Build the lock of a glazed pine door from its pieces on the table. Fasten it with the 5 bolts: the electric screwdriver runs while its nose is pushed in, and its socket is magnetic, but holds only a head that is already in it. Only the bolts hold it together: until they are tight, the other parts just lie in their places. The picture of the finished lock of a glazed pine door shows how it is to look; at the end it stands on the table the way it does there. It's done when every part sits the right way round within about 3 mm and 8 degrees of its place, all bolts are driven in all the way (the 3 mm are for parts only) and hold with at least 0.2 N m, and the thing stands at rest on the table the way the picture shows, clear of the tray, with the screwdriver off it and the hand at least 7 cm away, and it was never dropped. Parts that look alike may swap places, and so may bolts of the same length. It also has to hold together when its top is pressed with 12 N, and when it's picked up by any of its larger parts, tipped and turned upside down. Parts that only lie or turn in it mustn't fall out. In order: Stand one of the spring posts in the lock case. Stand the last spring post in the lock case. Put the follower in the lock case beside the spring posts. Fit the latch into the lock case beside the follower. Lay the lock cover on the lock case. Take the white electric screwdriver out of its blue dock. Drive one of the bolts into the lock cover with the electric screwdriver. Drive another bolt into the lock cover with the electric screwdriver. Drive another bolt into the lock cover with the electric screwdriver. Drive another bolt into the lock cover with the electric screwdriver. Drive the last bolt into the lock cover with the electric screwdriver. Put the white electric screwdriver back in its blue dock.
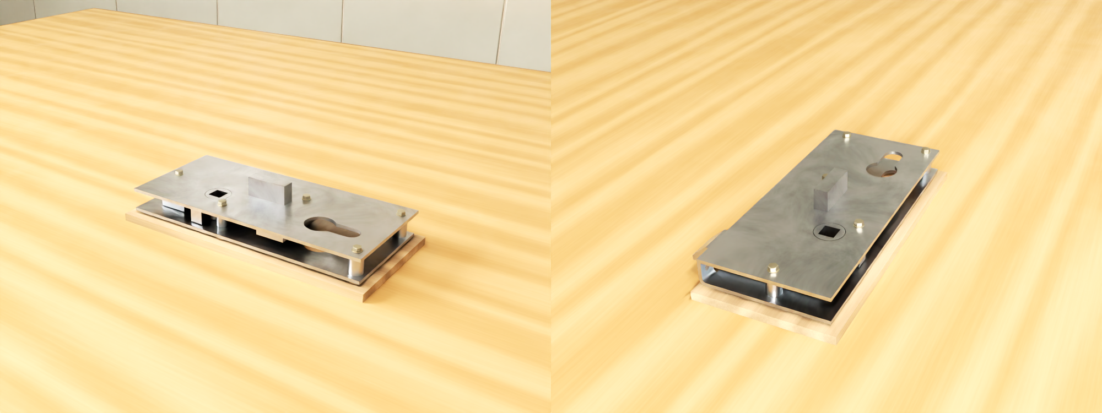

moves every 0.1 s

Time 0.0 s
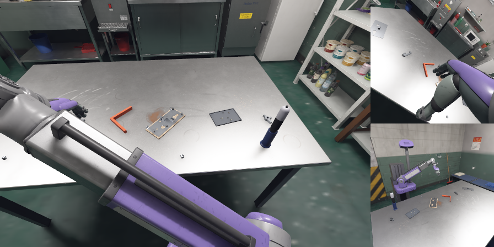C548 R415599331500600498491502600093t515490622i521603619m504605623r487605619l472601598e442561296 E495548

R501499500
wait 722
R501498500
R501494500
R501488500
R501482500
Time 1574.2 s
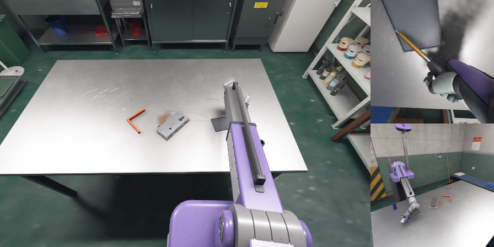C555 R600715418579524444491596528000t536565602i519531573m505529574r492526569l480527569e562669417 E501555

R508498486501513500500l503500484
R508497485501513500500
R507497485501512499500
R504498488501510499500i501499490
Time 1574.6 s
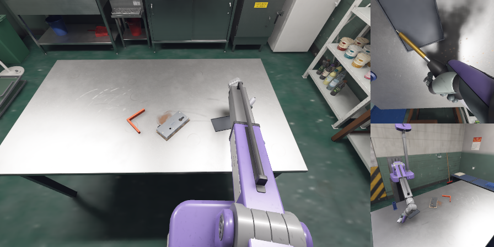C555 R602715412569524432496596529000t536565602i519531574m505529574r492526569l480527569e567668416 E501555

R501500492501506500500t498505498
R498500496
R497499498501501500500
hold
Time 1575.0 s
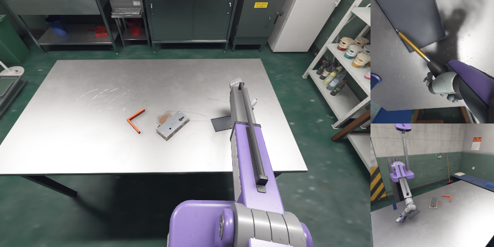C555 R602715410565524428497596529000t536565602i519531574m505529574r492526569l480527569e568669416 E501555

hold
hold
hold
Rt498506496
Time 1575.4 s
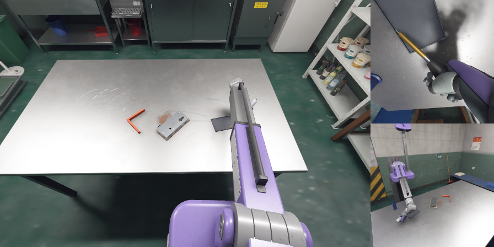C555 R602715410565524428498596529000t536565603i519531574m505529574r492526569l480527569e568669416 E501555

hold
hold
hold
hold
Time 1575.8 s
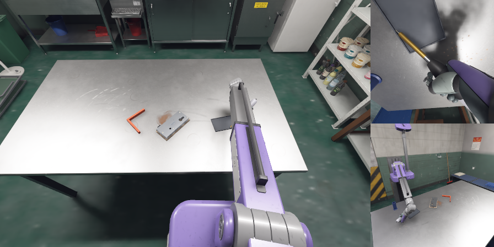C555 R602715410565524428498596529000t536565602i519531574m505529574r492526569l480527569e568669416 E501555

hold
hold
Ri501500490
hold
hold
hold
hold
hold
hold
hold
Ri501499490
hold
hold
hold
hold
hold
hold
hold
hold
hold
hold
hold
Rt497505497
Rl503500483
hold
hold
Ri501498490
hold
hold
Rt498505497
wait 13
Rl503500484
hold
hold
hold
hold
Rt499505497
hold
hold
R500499499
R499499499
R497500499i501499490
R495500498l502500484
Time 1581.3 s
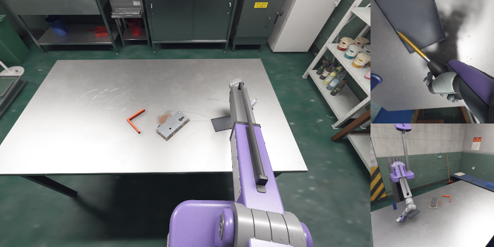C555 R601715410565524428498596529000t537565601i519531573m505529574r492526569l480527569e568669416 E501555

R494499498
R492498498
R490498498
R489499497t498505497
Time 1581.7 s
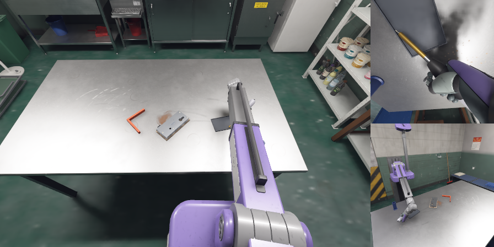C555 R598715410565524428497596529000t537565601i519531573m505529574r492526569l480527569e566669416 E501555

R488499496
R487499496l503500484
R486499496
R487499496
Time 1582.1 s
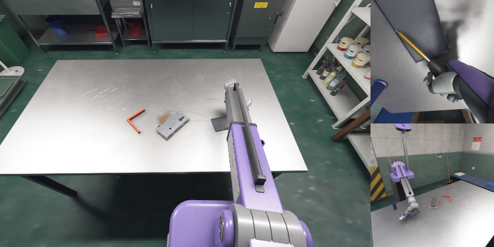C555 R594715409565524428497596529000t537565601i519531573m505529574r492526569l480527569e561669414 E501555

R489500496
R490500497t497505497
R492500497
R494499498
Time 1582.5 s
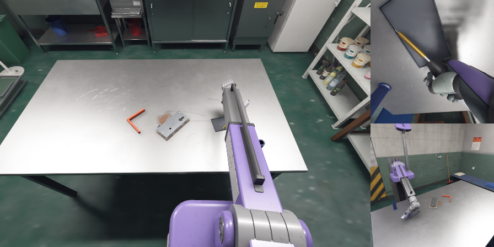C555 R589716408565524428497596529000t536565601i519531573m505529574r492526569l480527569e558669414 E501555

R497499498
R498499498t498506497
hold
hold
